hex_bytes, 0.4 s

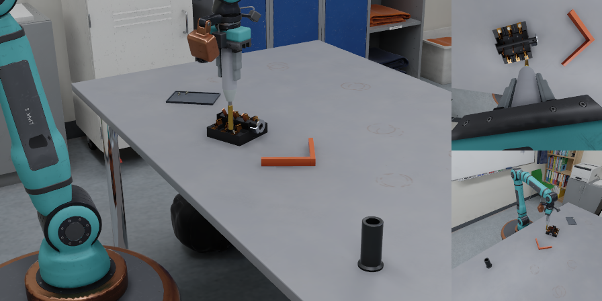R -11 569 1806, 0 100 0, 77 0 -64, 38. Base. Camera 764, -1 40 92, 100 3 0

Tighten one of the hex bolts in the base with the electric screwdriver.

8677FF814800800800BF6800800800
